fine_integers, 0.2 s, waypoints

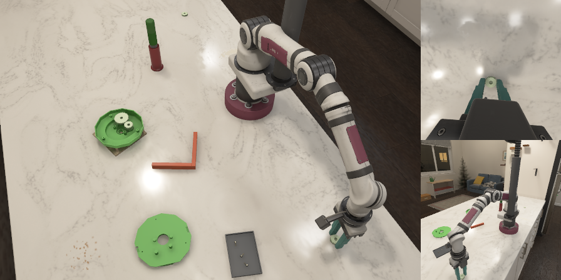R 18 542 19, 0 0 -100, 18 98 -1, 26. Camera 464 763 943, -23 -56 -80, -92 39 -1
1826,54222,1944,-2892,-31249,79,2647

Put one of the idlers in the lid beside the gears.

2286,54026,5444,-5203,-31017,51,23
